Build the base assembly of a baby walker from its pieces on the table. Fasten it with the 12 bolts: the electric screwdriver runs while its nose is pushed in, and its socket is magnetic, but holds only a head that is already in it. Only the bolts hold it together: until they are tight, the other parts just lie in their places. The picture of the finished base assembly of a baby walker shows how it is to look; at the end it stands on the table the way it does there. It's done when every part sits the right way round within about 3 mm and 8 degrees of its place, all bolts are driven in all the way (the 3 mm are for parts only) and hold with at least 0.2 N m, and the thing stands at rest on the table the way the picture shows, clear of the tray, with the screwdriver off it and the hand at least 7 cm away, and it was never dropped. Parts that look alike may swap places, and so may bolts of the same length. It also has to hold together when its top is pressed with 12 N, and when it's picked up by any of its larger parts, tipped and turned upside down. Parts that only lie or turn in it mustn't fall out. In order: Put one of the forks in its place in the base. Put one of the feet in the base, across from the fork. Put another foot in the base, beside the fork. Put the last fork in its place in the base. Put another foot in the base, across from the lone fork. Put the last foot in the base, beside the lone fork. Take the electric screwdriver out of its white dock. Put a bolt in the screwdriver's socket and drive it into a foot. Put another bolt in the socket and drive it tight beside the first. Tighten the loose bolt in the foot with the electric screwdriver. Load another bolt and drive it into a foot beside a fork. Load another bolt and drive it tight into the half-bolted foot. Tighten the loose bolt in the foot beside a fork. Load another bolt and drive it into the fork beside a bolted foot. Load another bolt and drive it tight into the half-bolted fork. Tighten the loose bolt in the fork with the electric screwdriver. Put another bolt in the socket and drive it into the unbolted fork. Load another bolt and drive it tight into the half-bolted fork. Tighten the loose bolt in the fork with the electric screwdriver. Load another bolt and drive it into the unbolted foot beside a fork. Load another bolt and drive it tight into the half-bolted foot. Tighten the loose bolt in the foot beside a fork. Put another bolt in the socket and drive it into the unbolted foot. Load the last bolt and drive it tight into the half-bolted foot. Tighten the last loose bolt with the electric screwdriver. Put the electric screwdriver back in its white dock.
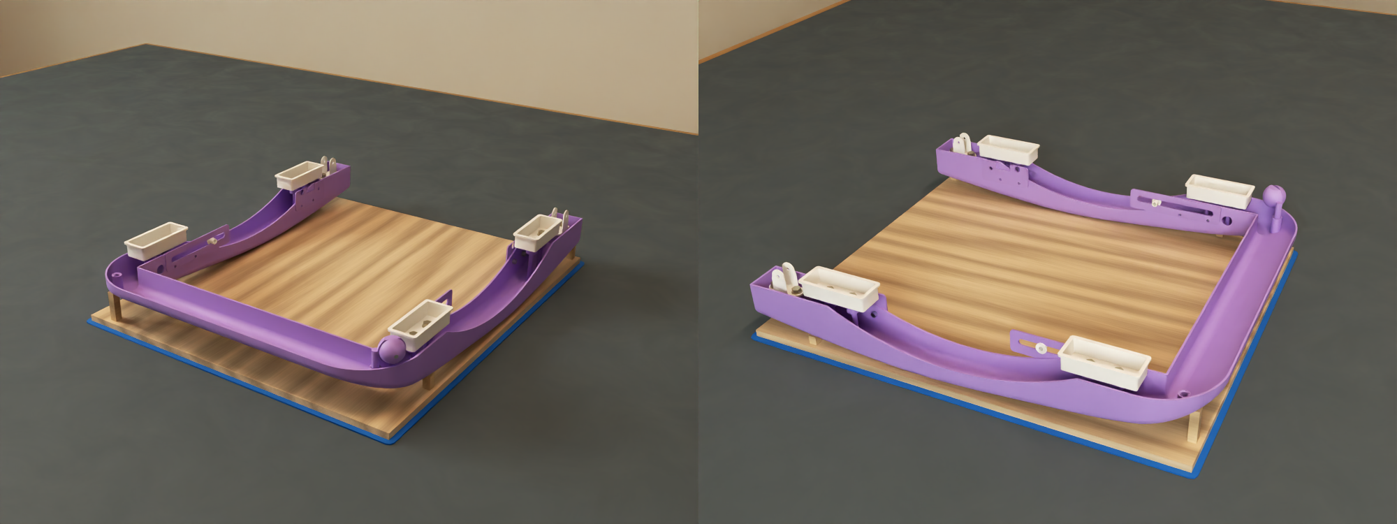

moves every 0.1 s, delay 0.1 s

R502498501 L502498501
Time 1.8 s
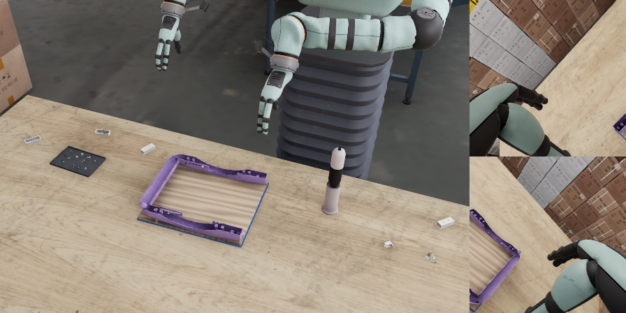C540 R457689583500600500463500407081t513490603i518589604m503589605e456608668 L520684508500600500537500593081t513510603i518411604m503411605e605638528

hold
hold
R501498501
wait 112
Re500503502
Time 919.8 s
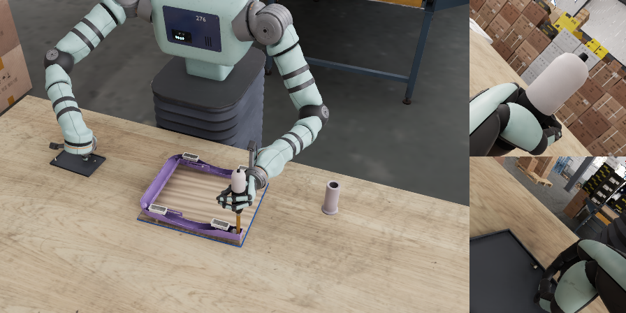C540 R384779584484598512519491598000t515532590i516543592m505537555e366712618 L494736492408499460460497592000t513469602i517464603m504465601e562743593

R500497501t502512493i503489493
R500497501m500500499
R500497501m500500499
R500496501
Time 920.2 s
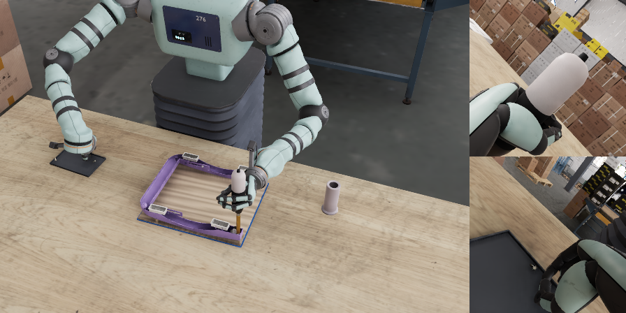C540 R384778584484598512519491598000t514532590i516543592m505537554e366712618 L494736492408499460460497592000t513469602i517464603m504465601e562743593

R500495501
R500496501e499494497
R500497501
R500497500
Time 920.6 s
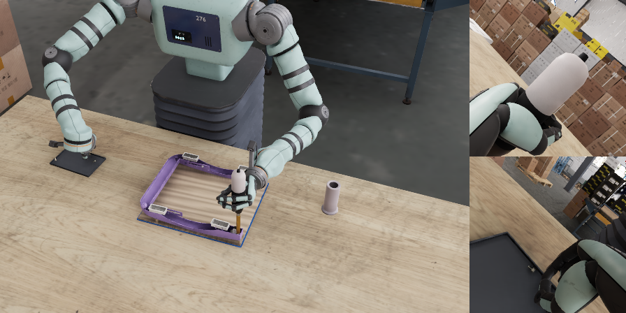C540 R384777584484598512519491598000t514532590i516543592m505537553e365710617 L494736492408499460460497592000t513469602i517464603m504465601e562743593

hold
hold
hold
hold
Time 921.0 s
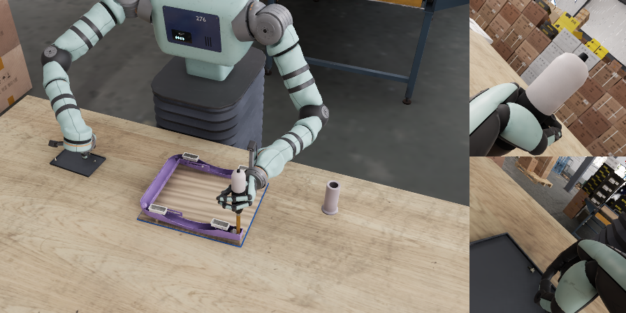C540 R384777584484598512519491598000t514532590i516543592m505537553e365709617 L494736492408499460460497592000t513469602i517464603m504465601e562743593

hold
Li498520487
hold
hold
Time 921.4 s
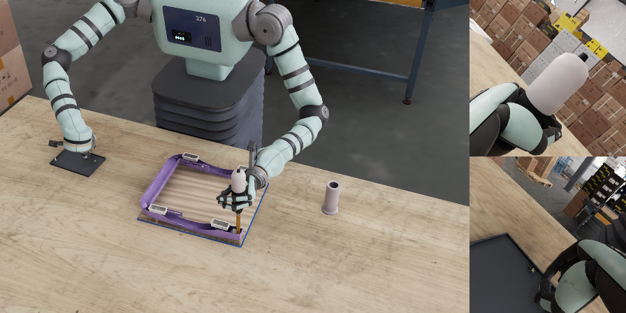C540 R384777584484598512519491598000t514532590i516543592m505537553e365709617 L494736492408499460460497592000t513469602i517464603m504465601e562743593

hold
hold
hold
hold
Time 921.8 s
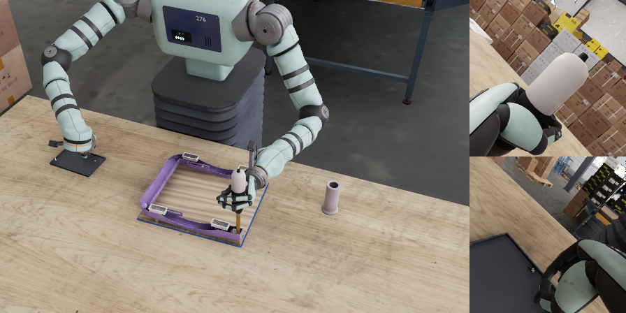C540 R384777584484598512519491598000t514532590i516543592m505537553e365709617 L494736492408499460460497592000t513469602i517463603m504465601e562743593

hold
hold
hold
hold
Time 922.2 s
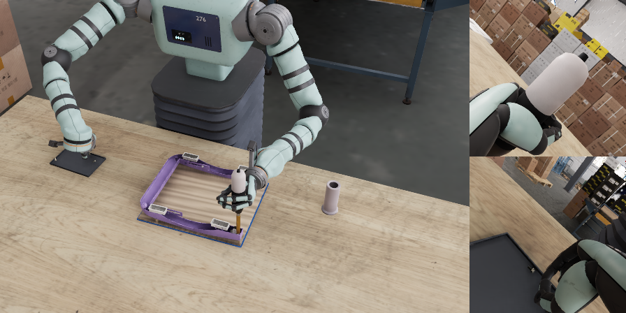C540 R384777584484598512519491598000t514532590i516543592m505537553e365709617 L494736492408499460460497592000t513469602i517463603m504465601e562743593

hold
hold
hold
hold
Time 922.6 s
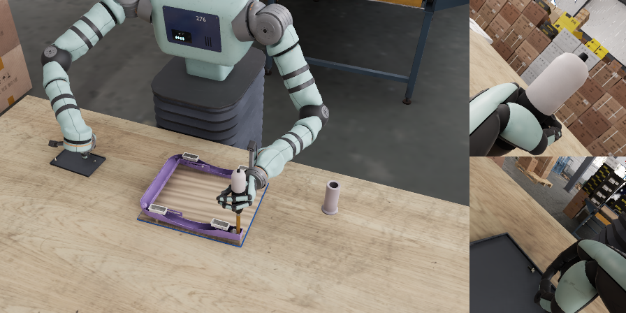C540 R384777584484598512519491598000t514532590i516543592m505537553e365709617 L494736492408499460460497592000t513469602i517463603m504465601e562743593

Li498521486
hold
R501498501500501500500 L500498501
R501496500499502499500 L500496501
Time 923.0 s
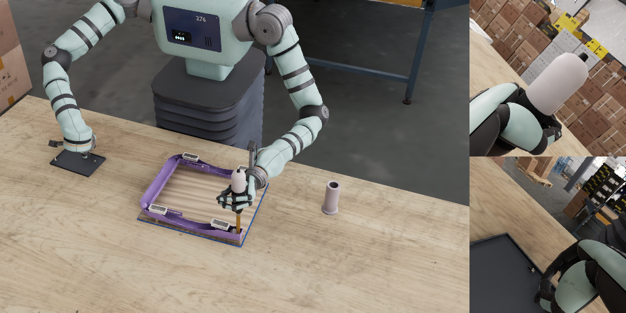C540 R384777584484598512519491598000t514532590i516543592m505537553e365709617 L494736492408499460460497592000t513469602i517463603m504465601e562743593

R503495497498504499500 L500494501
R506494495497507499500 L500490501500500500500e504496496
R508493493496511498500 L499486502
R510493492495514497500i503489492 L497485503501500499500
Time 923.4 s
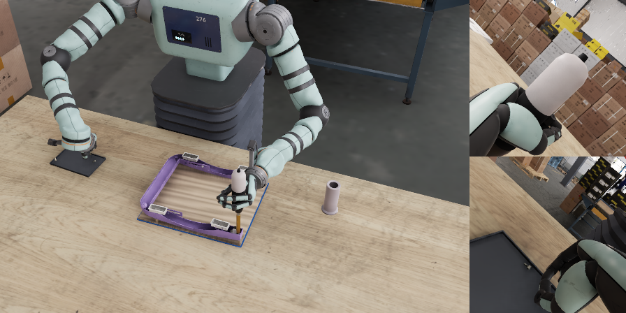C540 R386775582486598511525493597000t514532590i516543592m505537553e365709617 L494735492408498460460497592000t512469602i517464603m504465601e563743593

R512494490495515497500 L491484503503501500500
R512495489494516497500 L482484504506502500500e503489484
R512496489494517496500 L471483507510503501500
R512496490494517496500 L464483509513504501500
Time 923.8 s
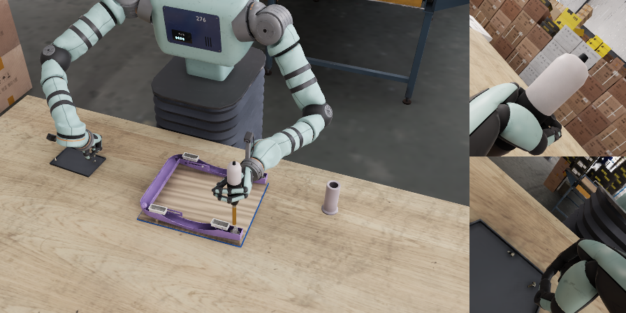C540 R391773577492599505546499589000t514533590i516543592m505537553e364709618 L489729493408500461462492592000t512469602i517464603m504464601e564740589

R513498490494516497500 L459486510515504501500e488489473
R513499490494516497500 L457491510516505501500
R512499490493516496500 L456497510516505502500
R511500490493516496500e498505507 L455502510516505502500e471497480
